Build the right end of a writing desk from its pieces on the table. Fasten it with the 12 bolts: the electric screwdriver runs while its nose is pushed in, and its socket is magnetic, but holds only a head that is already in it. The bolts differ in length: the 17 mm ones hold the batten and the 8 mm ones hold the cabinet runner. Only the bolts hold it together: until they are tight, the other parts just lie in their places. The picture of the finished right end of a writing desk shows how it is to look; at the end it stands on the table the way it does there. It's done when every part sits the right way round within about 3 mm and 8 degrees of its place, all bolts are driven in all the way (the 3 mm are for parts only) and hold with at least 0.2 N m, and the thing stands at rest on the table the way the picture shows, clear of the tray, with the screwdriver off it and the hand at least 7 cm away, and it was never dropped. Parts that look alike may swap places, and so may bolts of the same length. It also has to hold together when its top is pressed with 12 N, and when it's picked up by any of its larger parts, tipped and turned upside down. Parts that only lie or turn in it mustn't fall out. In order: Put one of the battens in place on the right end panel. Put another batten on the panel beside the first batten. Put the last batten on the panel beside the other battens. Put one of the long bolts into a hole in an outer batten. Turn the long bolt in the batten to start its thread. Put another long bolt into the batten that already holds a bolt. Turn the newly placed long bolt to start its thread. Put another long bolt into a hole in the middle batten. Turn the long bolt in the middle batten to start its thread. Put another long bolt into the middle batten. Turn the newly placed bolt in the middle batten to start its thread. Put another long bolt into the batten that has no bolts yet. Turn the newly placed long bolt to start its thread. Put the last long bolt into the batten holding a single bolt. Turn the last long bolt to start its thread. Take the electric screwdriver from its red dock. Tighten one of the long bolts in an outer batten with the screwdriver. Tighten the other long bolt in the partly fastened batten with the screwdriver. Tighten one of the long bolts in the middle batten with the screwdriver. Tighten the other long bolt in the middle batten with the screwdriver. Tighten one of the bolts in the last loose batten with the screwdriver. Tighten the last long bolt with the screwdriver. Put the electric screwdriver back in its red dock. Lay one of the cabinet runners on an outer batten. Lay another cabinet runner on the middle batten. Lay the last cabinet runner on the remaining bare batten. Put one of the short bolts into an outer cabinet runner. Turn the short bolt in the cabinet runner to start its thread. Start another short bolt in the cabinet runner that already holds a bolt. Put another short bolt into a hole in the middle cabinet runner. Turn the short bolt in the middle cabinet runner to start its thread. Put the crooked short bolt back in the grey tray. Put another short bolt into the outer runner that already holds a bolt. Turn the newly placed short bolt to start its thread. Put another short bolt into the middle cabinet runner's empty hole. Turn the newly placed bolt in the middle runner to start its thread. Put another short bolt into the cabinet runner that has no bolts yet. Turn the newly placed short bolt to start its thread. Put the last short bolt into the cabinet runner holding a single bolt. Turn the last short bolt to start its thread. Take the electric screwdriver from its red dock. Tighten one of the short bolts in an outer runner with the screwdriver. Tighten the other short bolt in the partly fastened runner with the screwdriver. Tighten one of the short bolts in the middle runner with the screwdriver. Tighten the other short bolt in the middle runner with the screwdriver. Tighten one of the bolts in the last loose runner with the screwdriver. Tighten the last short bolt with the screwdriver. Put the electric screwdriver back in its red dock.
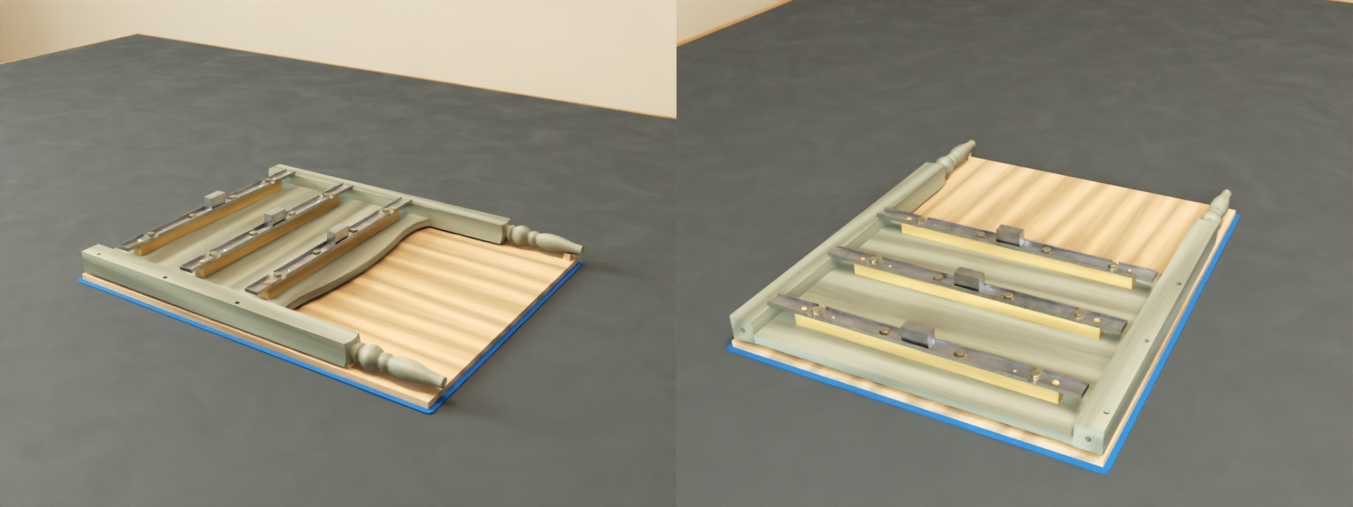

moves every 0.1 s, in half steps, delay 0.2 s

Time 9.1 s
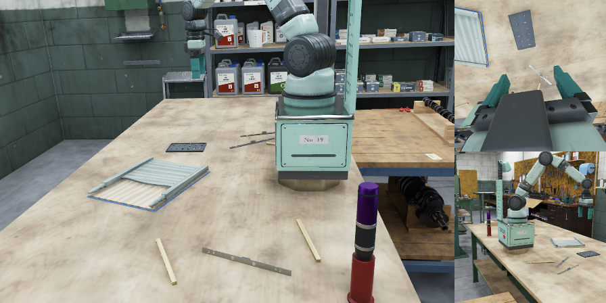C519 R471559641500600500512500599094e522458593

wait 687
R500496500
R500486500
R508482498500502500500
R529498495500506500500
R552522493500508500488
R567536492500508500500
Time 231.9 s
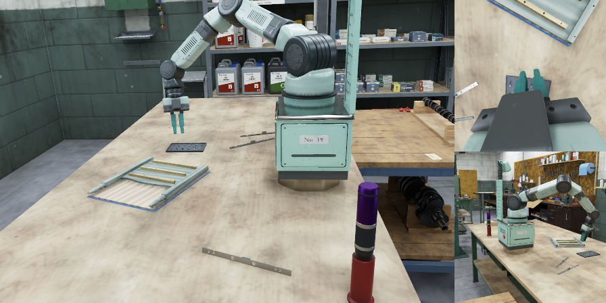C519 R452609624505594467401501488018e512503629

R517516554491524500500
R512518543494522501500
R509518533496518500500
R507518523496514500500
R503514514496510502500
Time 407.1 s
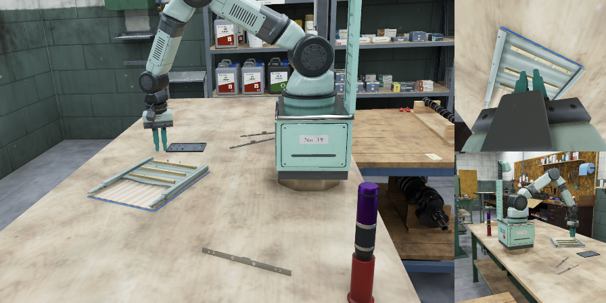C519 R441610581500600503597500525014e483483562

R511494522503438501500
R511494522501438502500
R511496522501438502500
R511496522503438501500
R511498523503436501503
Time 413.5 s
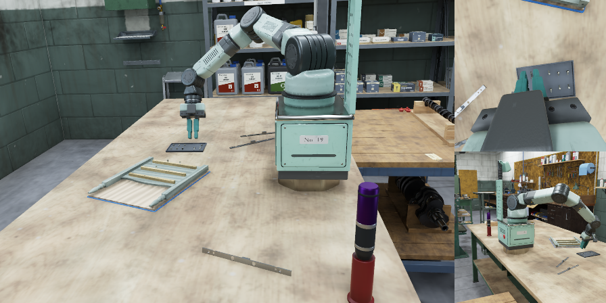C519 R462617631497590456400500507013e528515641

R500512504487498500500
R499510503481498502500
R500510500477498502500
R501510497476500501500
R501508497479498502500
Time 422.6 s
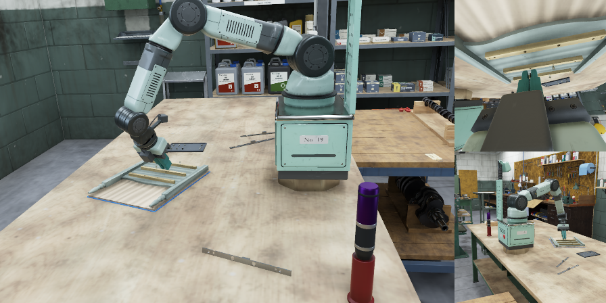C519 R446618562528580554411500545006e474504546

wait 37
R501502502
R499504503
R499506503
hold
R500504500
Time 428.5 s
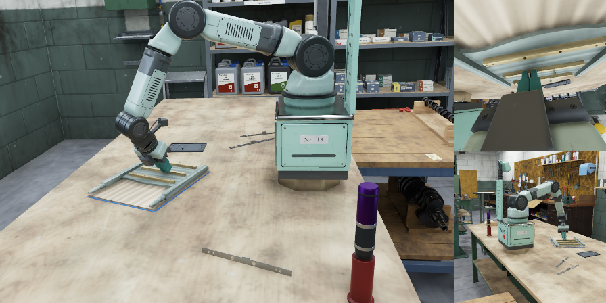C519 R446621563527580554411500545006e473506545

hold
R500502500
R498500501500502500500
hold
R500500500
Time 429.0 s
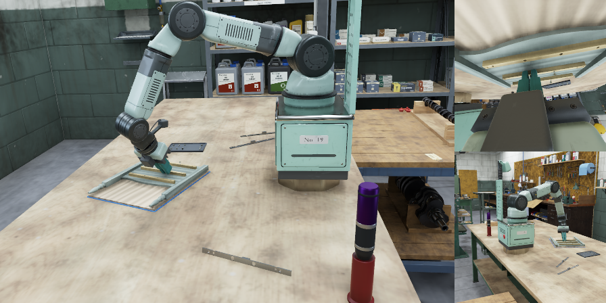C519 R446622563528580553411500546006e473507545

hold
hold
hold
R500500500500500500510
hold
R501500497
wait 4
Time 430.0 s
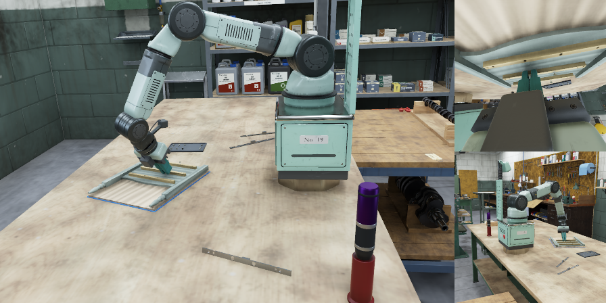C519 R446622562528580553411500546006e473507545

hold
hold
hold
hold
hold
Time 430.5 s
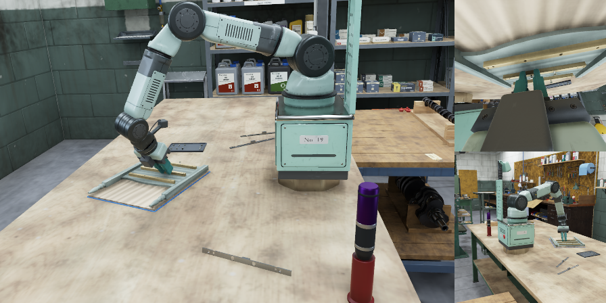C519 R446622562528580553411500546016e473507545

hold
hold
hold
hold
hold
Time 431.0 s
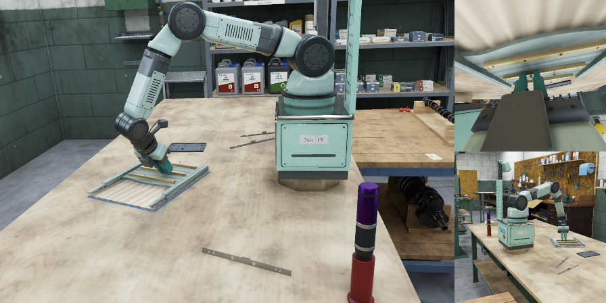C519 R446622562528580553411500546016e473507545

hold
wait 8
R501498502498500501503
R502498504491500504500
R500498504483500511500
R500498504469500518500
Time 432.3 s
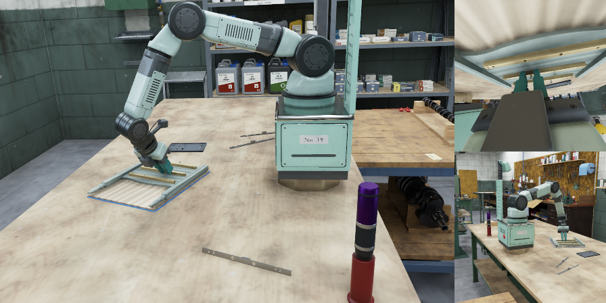C519 R447622563527581552411500546019e473505547

R500496504458500523500
R503496505452500525500
R503498505452496525500
R502498504457484521500
R502498504465468515500
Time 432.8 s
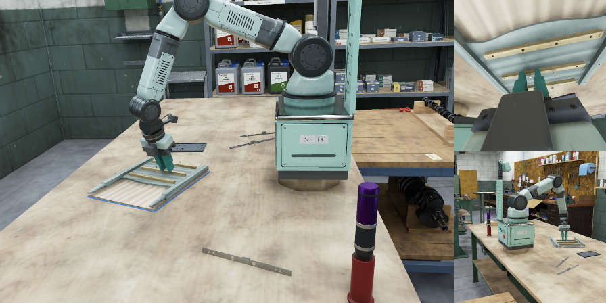C519 R447621564509598518411500545019e479492566

R501500502478448506500
R501500502489430501500
R500500500496418500500
R500500500500416500500
R501502502500414500500
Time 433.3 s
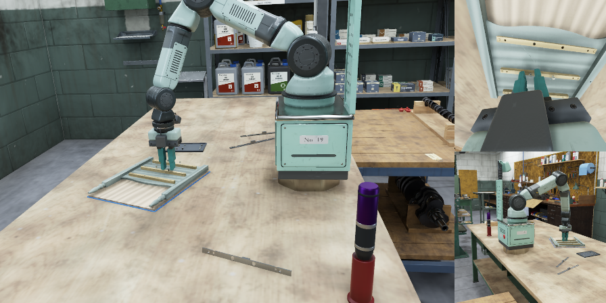C519 R447621564500600500400500502019e483492584

R501500502500414500500
R500500500500416500500
R502502499500414500500
R500502500500418500500
R500502500500424500500e506520530
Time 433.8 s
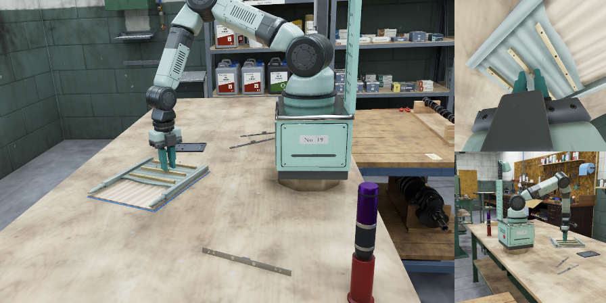C519 R447621564500600500435500424019e484495592

R500502500500444500500
R500502500500460500500
R500502500500480500500
hold
R500500500
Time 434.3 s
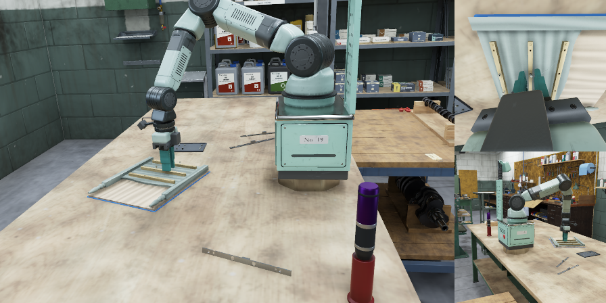C519 R447622564500600501476501403019e485498597

hold
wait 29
R500500500500500500495
hold
hold
R500500500500500500496
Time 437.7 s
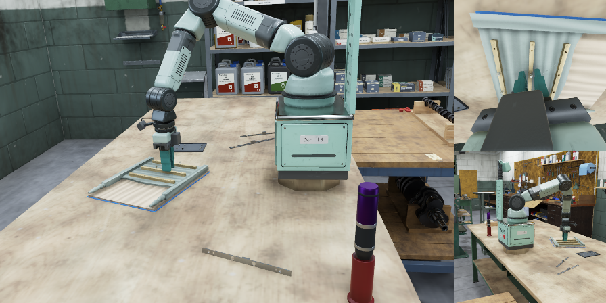C519 R447622564500600500476500403014e485498597

hold
R500500500500500500497
hold
R500500500500500500497
hold
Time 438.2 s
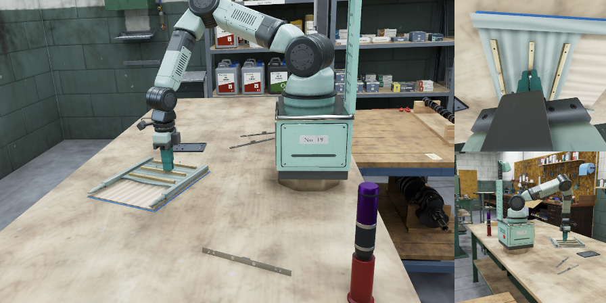C519 R447622564500600500476500403007e485498597

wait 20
R500502500
hold
R499502498
hold
hold
R500502500
R499502503
hold
hold
hold
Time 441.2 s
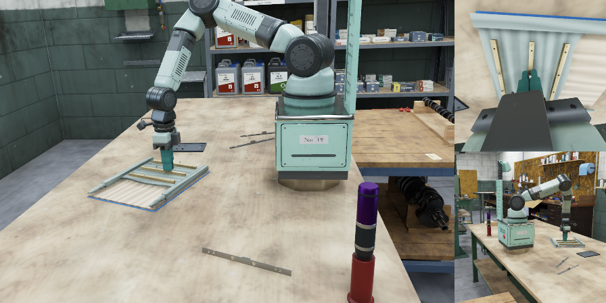C519 R447622564500600500476500403006e485498597

R500502500
R500502500500512500500
R500502500500528500500
R500502500500552500500
R500502500500574500500
R500502500500588500500
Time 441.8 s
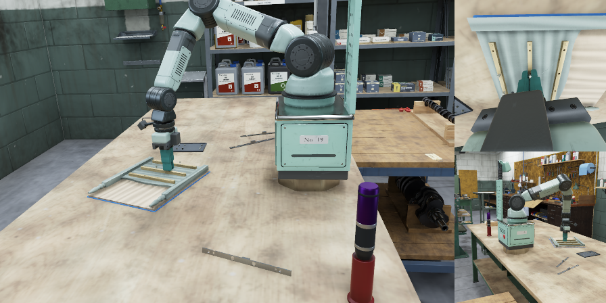C519 R447622564500600500456500410006e485497595

R500502500500596500500
R500502500502596499500
R500502500502596499500
R500502500500594500500
R502502499500594500500
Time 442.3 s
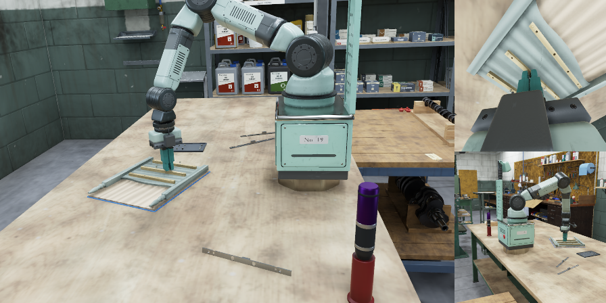C519 R447622564500600500406501466006e483493586

R502500499500594500500
R502502499500594500500
R502502499500594500500
R501502497500594500500
R501502497500596500500
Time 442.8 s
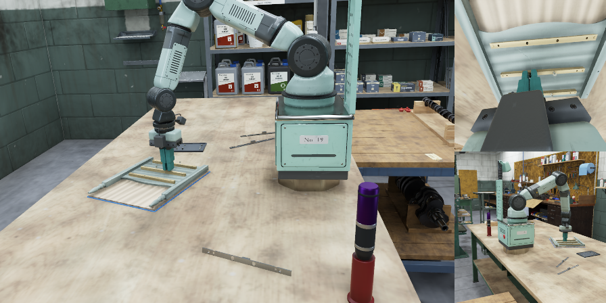C519 R447622565500600500414500551006e482490577

R499502498499594498500
R499502498499592498500
R499502498500594500500
R499502498500594500500
R499500498500594500500
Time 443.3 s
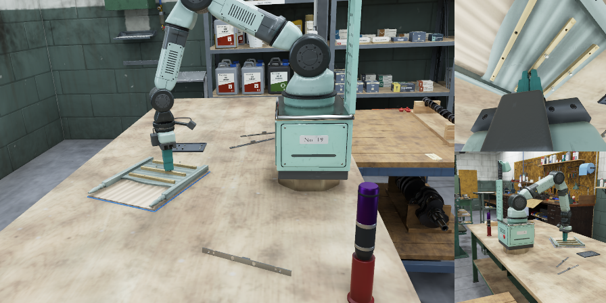C519 R448622565501600500486500599006e481489568

R499502498501594502500
R499502498499594503500
R497500499498596501500
R498500501500596500500
R498502501500594500500
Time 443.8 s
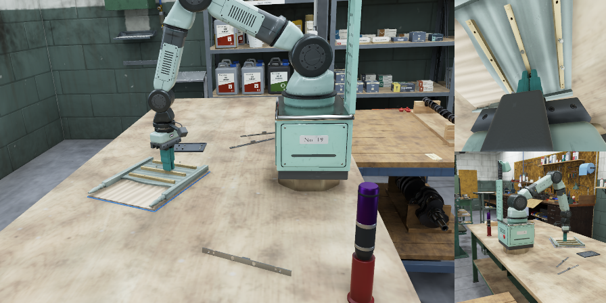C519 R448622564500600500568500573006e480488560

R498502501500594500500
R498502501501594502500
R500500500501592502500
R500500500501594502500
R500502500500594500500
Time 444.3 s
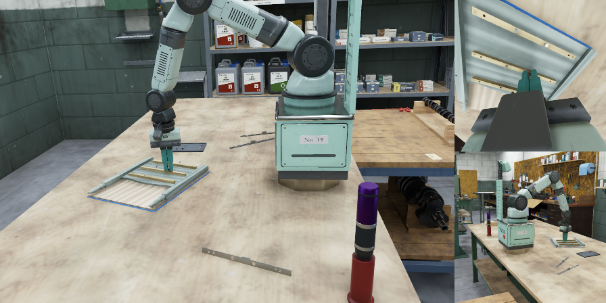C519 R447622564500600500600500493006e480489552

R500502500500596500500
R498502501500594500500
R500502500500594500500
R500502500500592500500
R500502500502592499500
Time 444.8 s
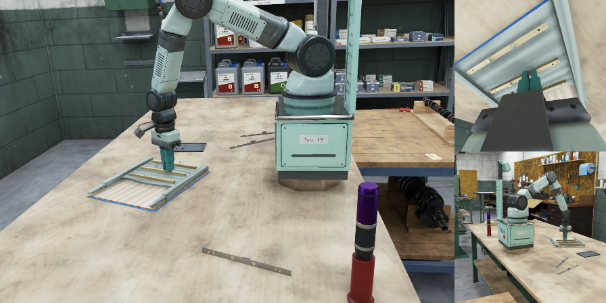C519 R447622564500600500551500414006e480492542

R500502500502582499500
R500500500500562500500
R500500500500540500500
hold
R500500500500504500500
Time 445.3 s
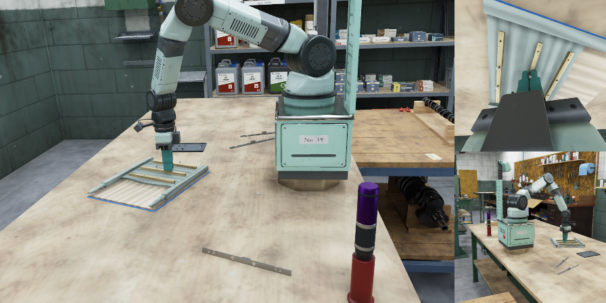C519 R447622564500600500489500401006e480495534

hold
hold
Re502512477
hold
hold
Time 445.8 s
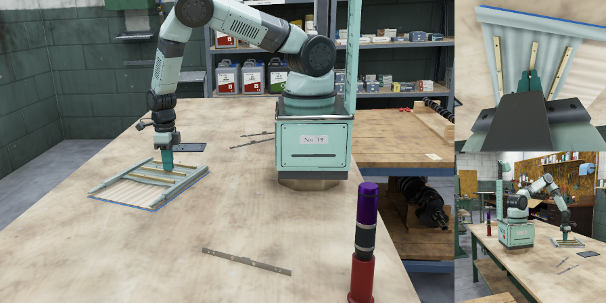C519 R447622564500600500485500401006e480496532

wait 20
R500498500
hold
R500496500
hold
hold
hold
hold
hold
hold
hold
hold
hold
hold
R500496500500500500508
hold
hold
hold
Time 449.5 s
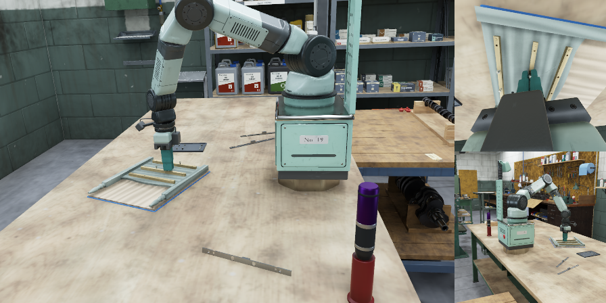C519 R447621564500600500485500401014e480496531

hold
hold
hold
hold
hold
